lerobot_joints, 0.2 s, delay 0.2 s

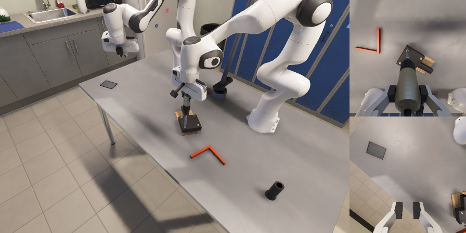R joints 6 -12 -9 130 -14 72 -42, 502 -421 331, -18 -19 -97, -71 71 0, 17. L joints 4 -7 30 134 4 52 31, 467 85 277, 0 0 -100, -1 -100 0, 36. Camera 1023 556 841, -51 -51 -69, -72 69 2
{"right_j1.pos": 5.8, "right_j2.pos": -11.6, "right_j3.pos": -8.8, "right_j4.pos": 130.1, "right_j5.pos": -13.6, "right_j6.pos": 72.2, "right_j7.pos": -42.2, "right_grip.pos": 21, "left_j1.pos": 3.7, "left_j2.pos": -6.8, "left_j3.pos": 30.0, "left_j4.pos": 134.0, "left_j5.pos": 4.1, "left_j6.pos": 51.8, "left_j7.pos": 30.7, "left_grip.pos": 45}

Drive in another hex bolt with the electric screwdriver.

{"right_j1.pos": 5.8, "right_j2.pos": -11.6, "right_j3.pos": -8.8, "right_j4.pos": 130.1, "right_j5.pos": -13.6, "right_j6.pos": 72.2, "right_j7.pos": -42.2, "right_grip.pos": 21, "left_j1.pos": 3.7, "left_j2.pos": -6.5, "left_j3.pos": 30.1, "left_j4.pos": 134.0, "left_j5.pos": 3.9, "left_j6.pos": 51.5, "left_j7.pos": 30.9, "left_grip.pos": 0}
